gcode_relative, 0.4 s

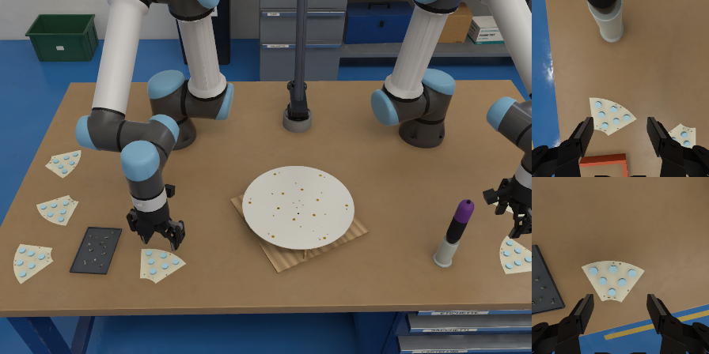R 580 -382 97, 0 0 -100, 30 95 0, 70. L 551 486 124, 0 0 -100, -100 -8 0, 70. Camera 1305 -138 1034, -71 2 -70, 2 100 0

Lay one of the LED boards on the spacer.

T1 G91 G1 X5.7 Y-17.6 Z-45.5 A0.0 B0.2 C-3.0 S70.2
T2 G91 G1 X18.4 Y51.7 Z-58.5 A-0.3 B0.3 C-20.4 S70.4
